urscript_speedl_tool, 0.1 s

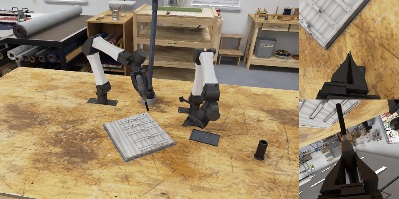R -23 588 1118, 21 31 -93, 96 -24 14, 31. L 199 738 1052, -44 90 2, 48 22 85, 2. Camera 798, 1 49 87, 100 -2 0

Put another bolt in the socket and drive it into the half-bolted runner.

speedl(in_tool([-0.003, 0.088, -0.042, 0.33, -0.42, 0.51]), a=5) # right
rq_move(165) # right
speedl(in_tool([0.211, -0.038, 0.071, 0.20, 0.85, 0.15]), a=5) # left
rq_move(250) # left
